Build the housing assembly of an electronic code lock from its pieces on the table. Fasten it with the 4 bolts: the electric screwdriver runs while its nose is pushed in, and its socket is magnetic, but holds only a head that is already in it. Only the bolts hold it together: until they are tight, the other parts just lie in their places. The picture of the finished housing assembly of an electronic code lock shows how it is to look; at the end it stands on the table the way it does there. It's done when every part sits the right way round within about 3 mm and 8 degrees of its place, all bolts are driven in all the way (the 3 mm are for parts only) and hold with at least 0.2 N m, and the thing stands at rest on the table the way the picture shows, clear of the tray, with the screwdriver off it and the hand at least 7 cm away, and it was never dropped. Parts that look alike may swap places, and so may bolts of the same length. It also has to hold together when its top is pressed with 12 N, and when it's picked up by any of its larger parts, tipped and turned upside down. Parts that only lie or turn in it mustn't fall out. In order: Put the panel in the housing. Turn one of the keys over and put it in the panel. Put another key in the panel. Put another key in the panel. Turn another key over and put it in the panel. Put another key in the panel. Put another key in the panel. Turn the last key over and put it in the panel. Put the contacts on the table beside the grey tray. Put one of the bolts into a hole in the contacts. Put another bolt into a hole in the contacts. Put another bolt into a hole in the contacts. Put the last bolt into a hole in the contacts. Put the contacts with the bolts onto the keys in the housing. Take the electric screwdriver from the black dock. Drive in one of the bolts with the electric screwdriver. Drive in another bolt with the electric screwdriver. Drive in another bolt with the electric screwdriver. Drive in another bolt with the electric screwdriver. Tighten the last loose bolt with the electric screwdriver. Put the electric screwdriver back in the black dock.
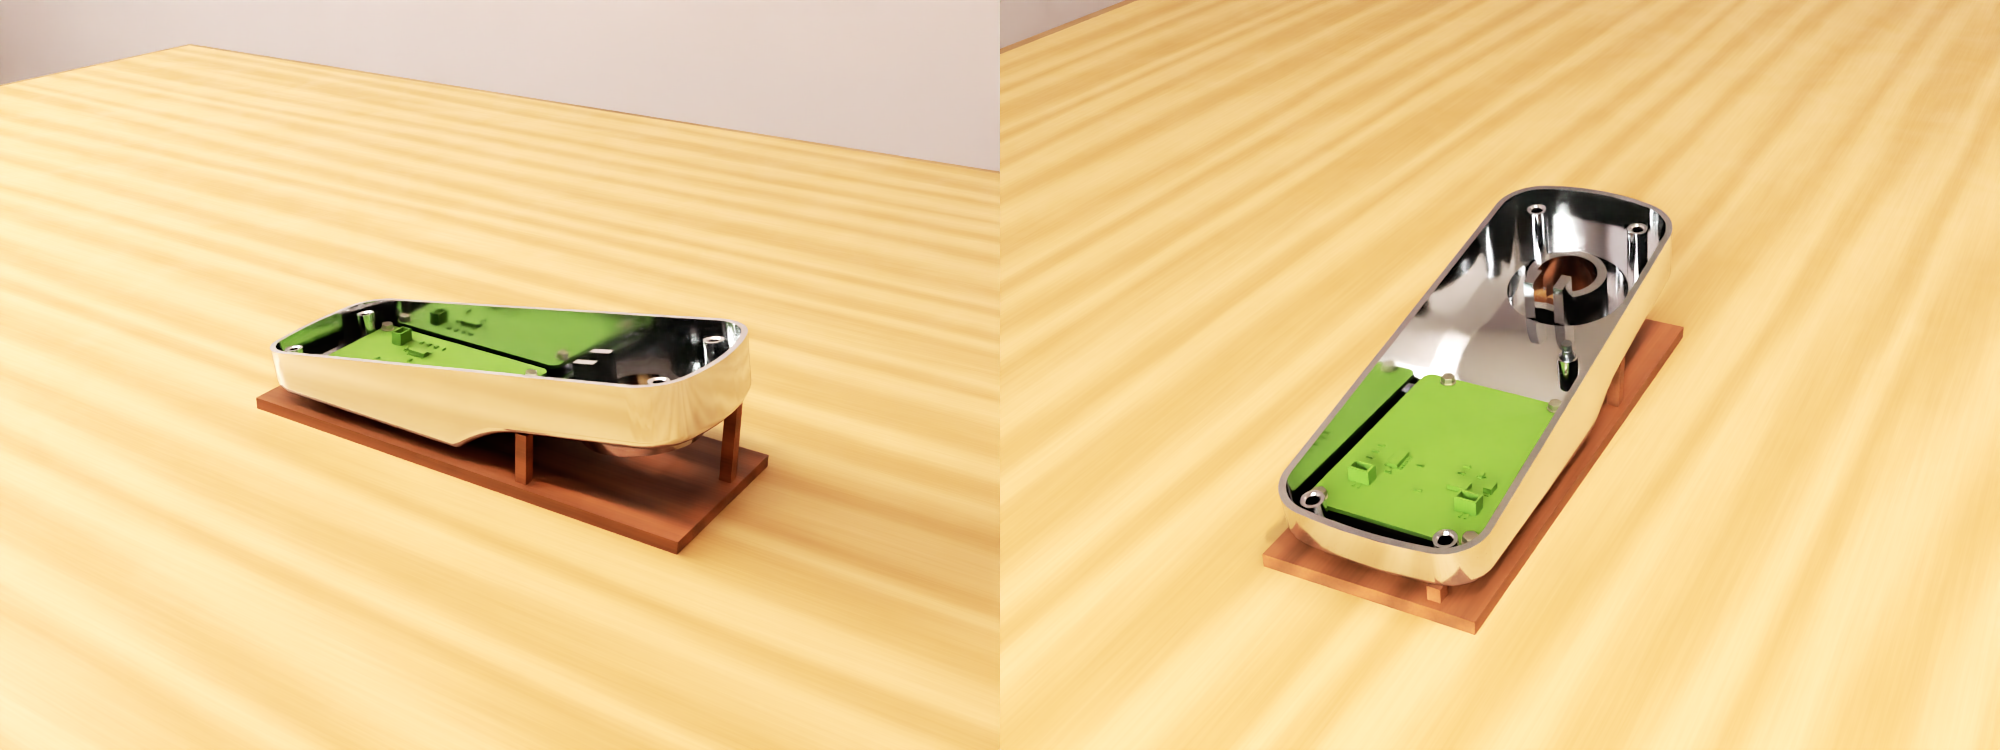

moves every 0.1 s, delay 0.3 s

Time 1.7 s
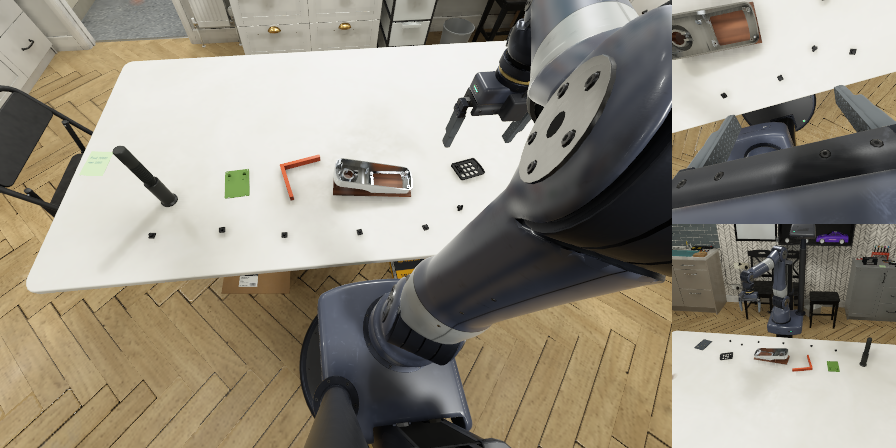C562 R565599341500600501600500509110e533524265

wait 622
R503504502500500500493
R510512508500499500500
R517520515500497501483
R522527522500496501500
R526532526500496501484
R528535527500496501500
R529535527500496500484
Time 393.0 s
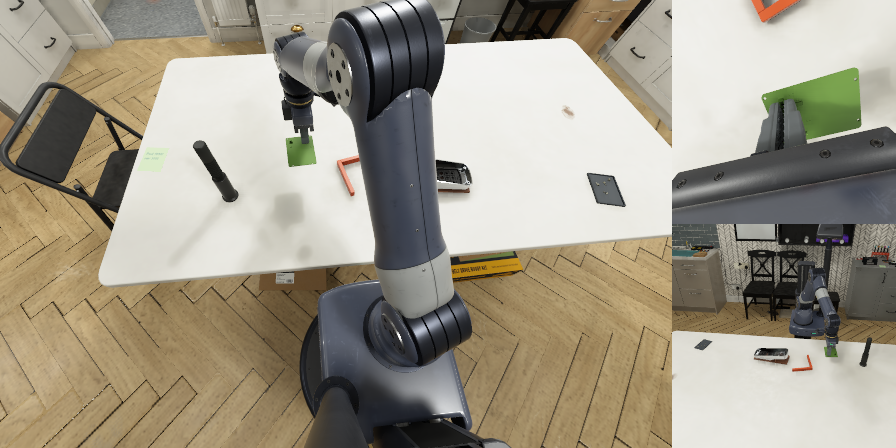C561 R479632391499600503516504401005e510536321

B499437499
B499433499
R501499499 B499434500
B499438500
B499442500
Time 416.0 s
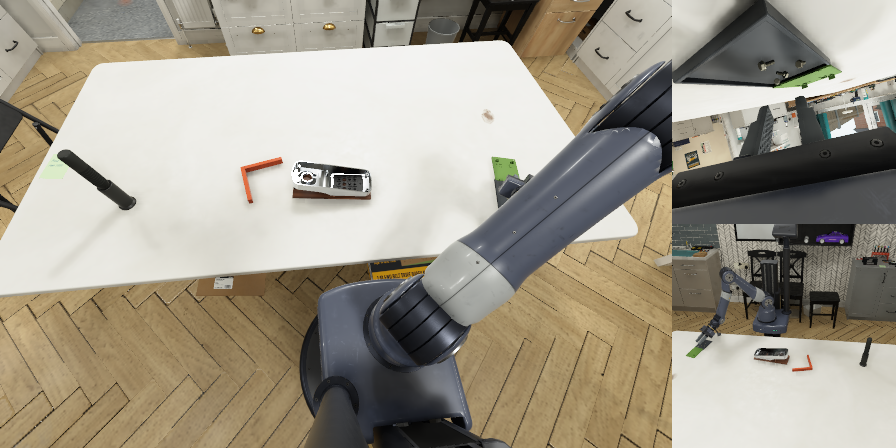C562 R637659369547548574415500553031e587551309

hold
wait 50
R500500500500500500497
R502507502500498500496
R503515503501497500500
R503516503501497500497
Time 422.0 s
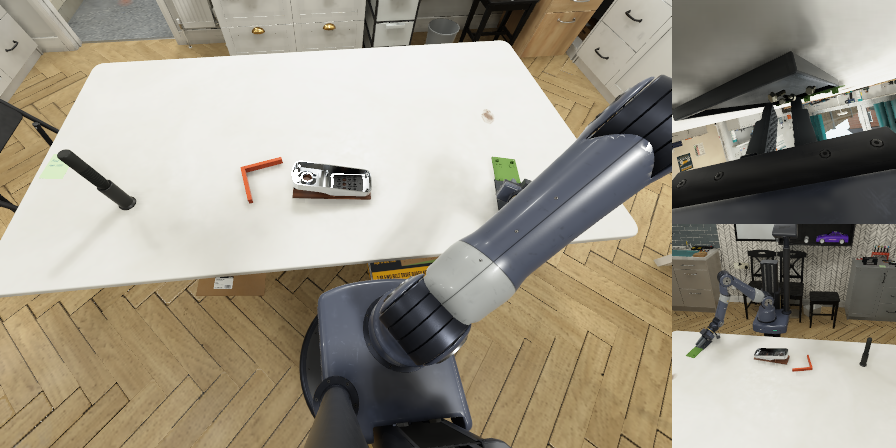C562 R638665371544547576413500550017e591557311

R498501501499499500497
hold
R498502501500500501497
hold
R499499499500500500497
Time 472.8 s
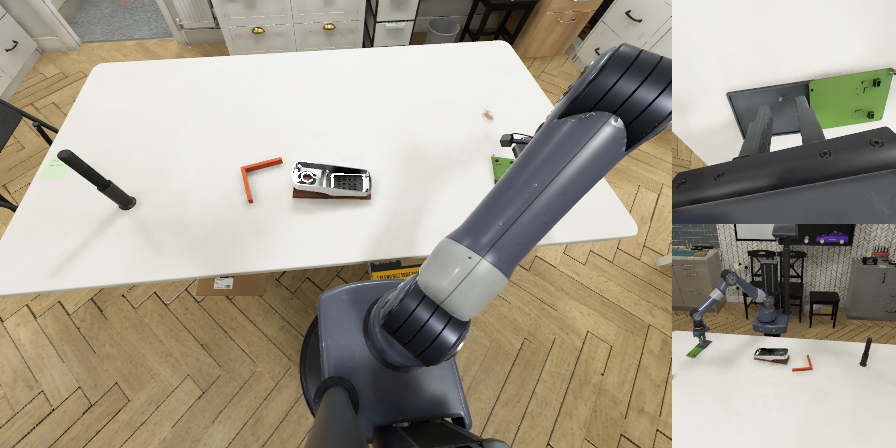C562 R626661367500600500501500600030e580551317

hold
hold
R499500500
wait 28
R500499499500500500497
R500503499500500500508
R500510498500501500497
R500513498
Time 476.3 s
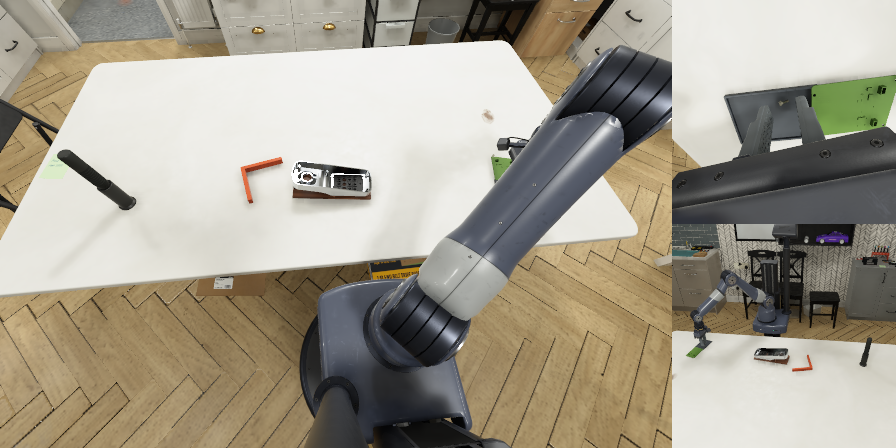C562 R626662367501600500499500600030e580552317

R501511499500501500500
R501507500500501500497
hold
R499500499500500500497
R499499499
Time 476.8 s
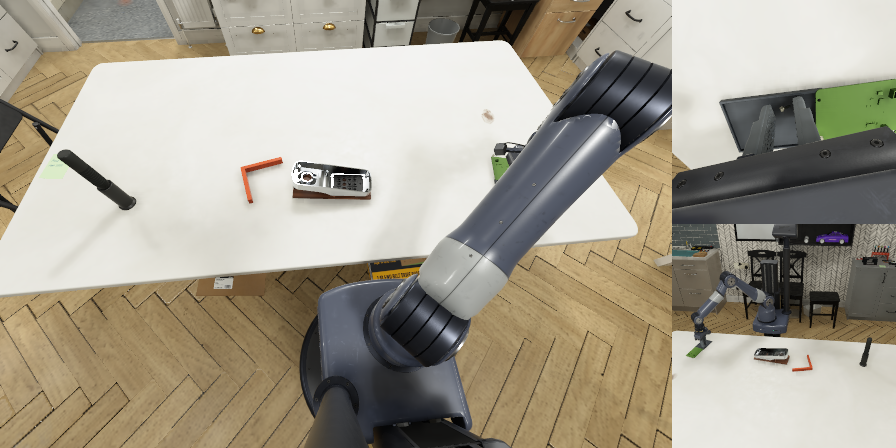C562 R626667366500600500500500600024e582555319

R500499500500500500497
R500499500
R499499499500500500497
R499499499
R500499500500500500497
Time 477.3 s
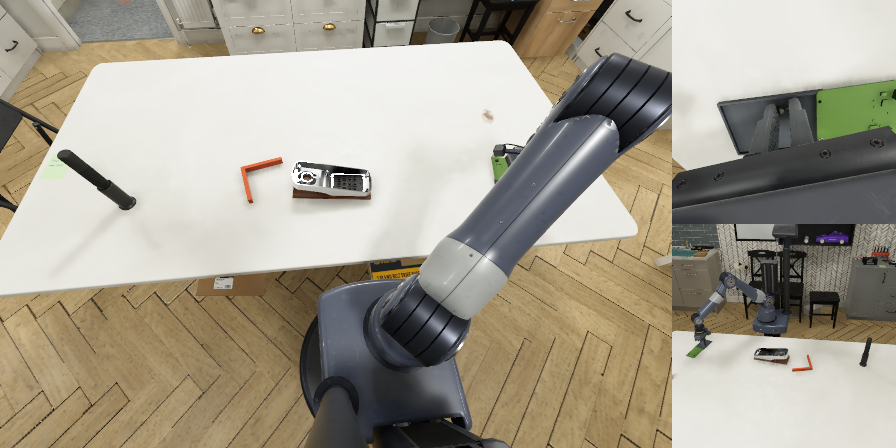C562 R626668366500600500501500600015e582555319

R500500500
hold
hold
hold
hold
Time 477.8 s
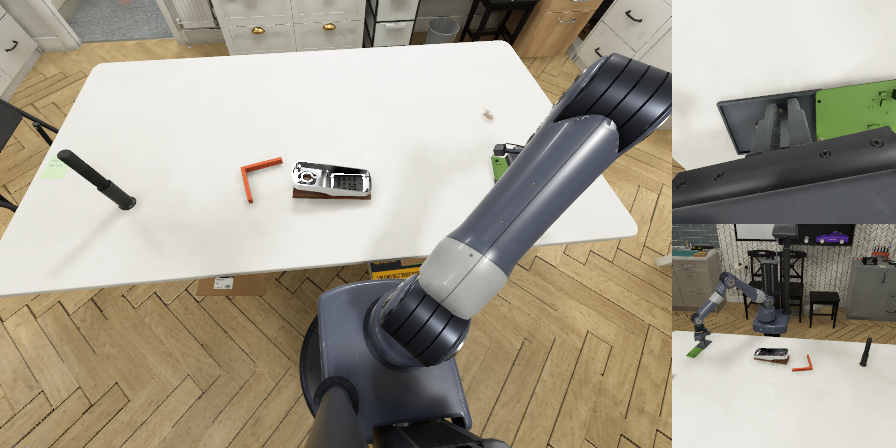C562 R626668366500600499501501600012e582555319

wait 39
R500497499
R500489500500505500500
R501482501500512499500
R502486501500524499500
R503493502500535500500
R505498502500540500500
R505499501500541499500
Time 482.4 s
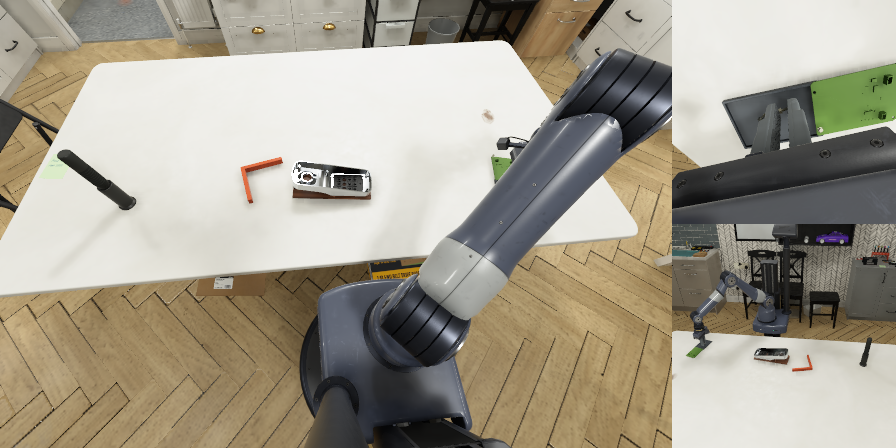C562 R627663367501600499514500599012e581554318

R504499502500542499500
R504500502500540500500
R504506501500534500500
R502511501500525500500
R501512501500513500500
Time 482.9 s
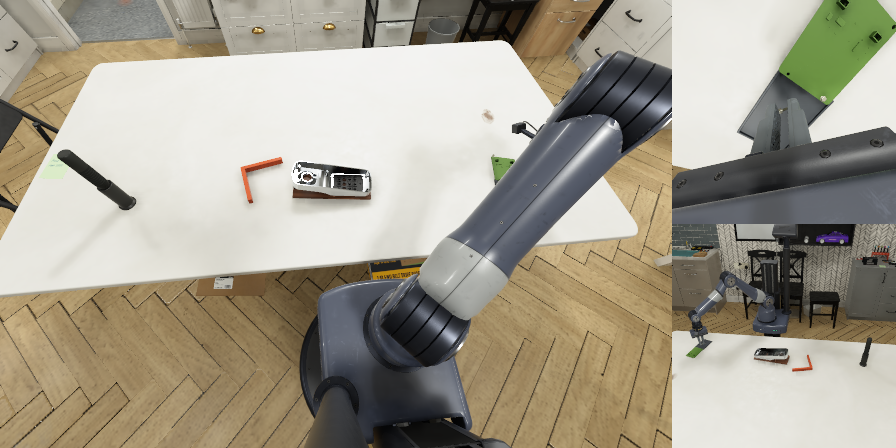C562 R629662368500600500579500562012e582554318

R500510500
R499506499
R499501499
hold
hold
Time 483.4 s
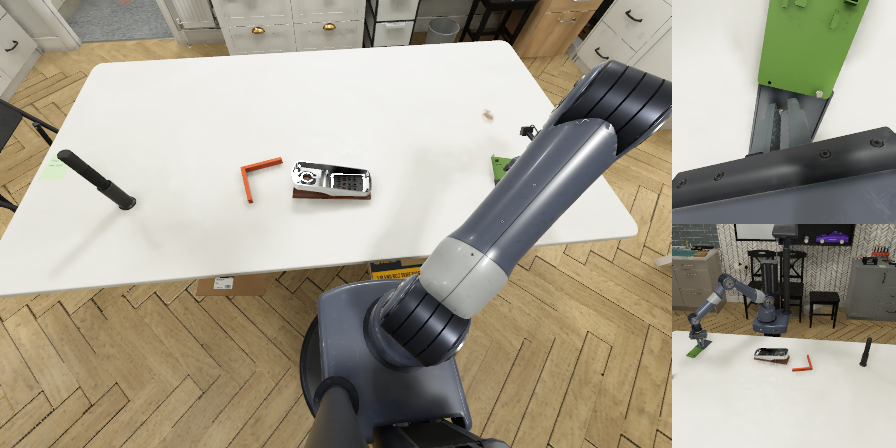C562 R630668368500600500594501535012e584558320

hold
R499499499500501500508
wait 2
R500500500
R500499500500499499500
R499490499501496497500
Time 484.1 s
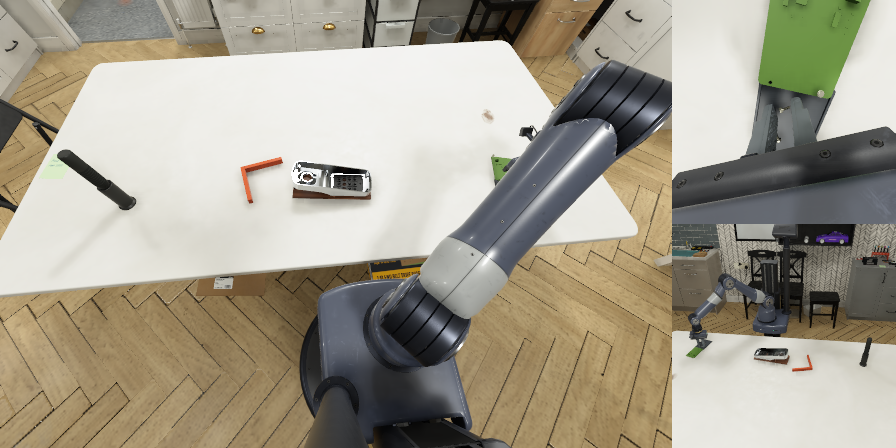C562 R630668368500600500594501534020e584558320

R499479499502491494500
R499482498503481487505
R499491498503470480503
R499496499501465475500
R500497499498465473500
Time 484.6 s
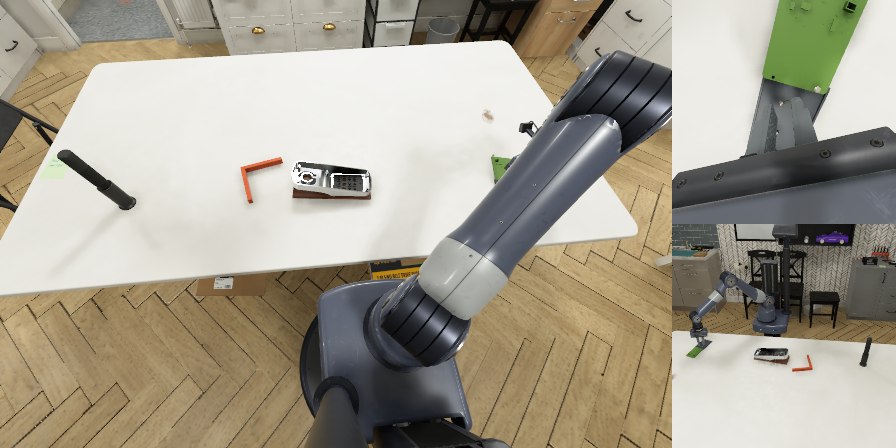C562 R630662368507600502589493544021e582554318

R499497500496469475500
R499497500495474478500
R500497500495479480500
R500497500495482482505
R500497500493483482500
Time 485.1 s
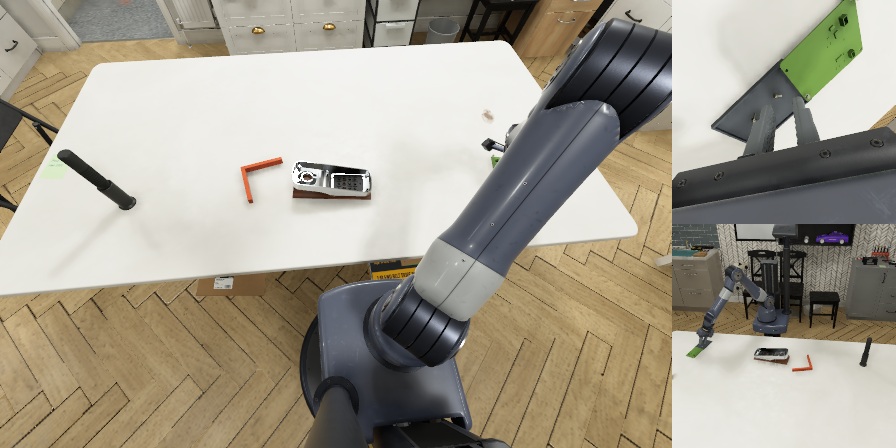C562 R630661368545588516538465586023e571545315

R500497500492483480500
R500497500489482476497
R500496501486480472500
R499496502487482474500
R499497502489486479500
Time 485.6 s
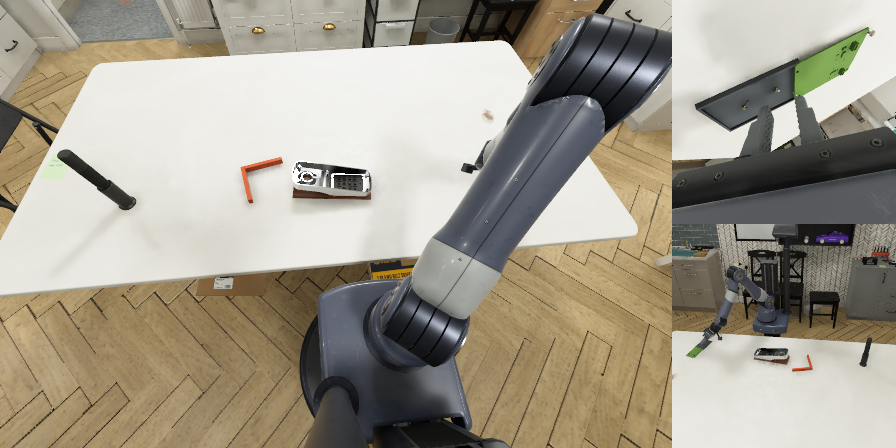C562 R629660367567570524494473596028e568545318

R500498501493492487500
hold
hold
hold
hold
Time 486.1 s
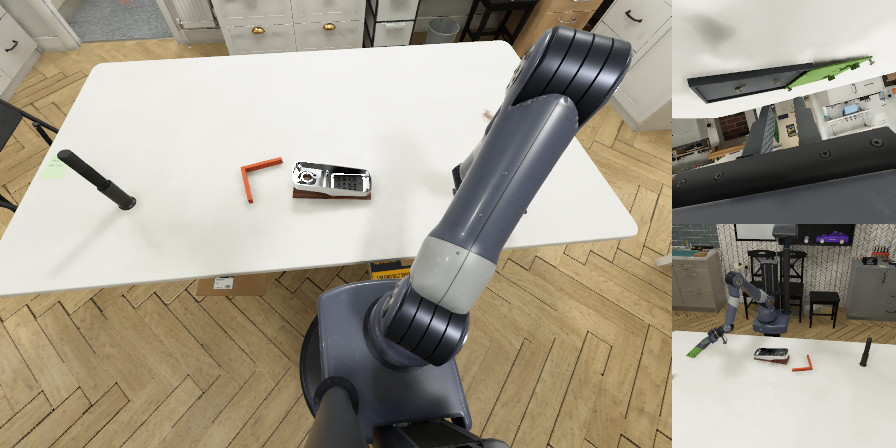C562 R629659368582549531465500594025e567551325

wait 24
R500501499500500499497
R502509500500499499496
R504516501
R504515501500499500497
R503510500
R502505500500500500497
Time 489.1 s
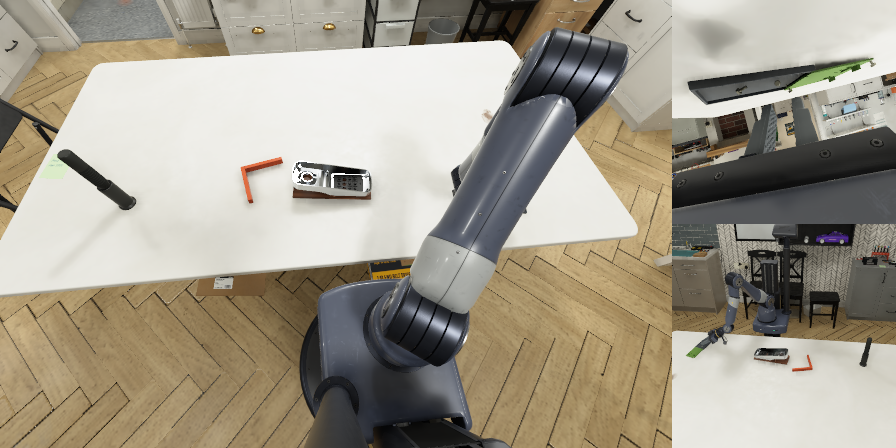C562 R629661368582548531465500593021e568553327

hold
R499499499500500500497
hold
R500499499500500500497
hold
